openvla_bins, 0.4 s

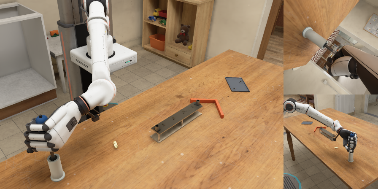R -373 138 788, -99 15 5, 7 71 -70, 0, tips 49 92 145, 29 60 90, 8 57 91, -14 51 85, -32 48 81. Base. Camera 717, 1 -84 -55

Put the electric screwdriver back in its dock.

127 154 145 128 128 128 0 128 128 128 128 128 128 128 127 128 128 128 128 128 128 128 128 128 128
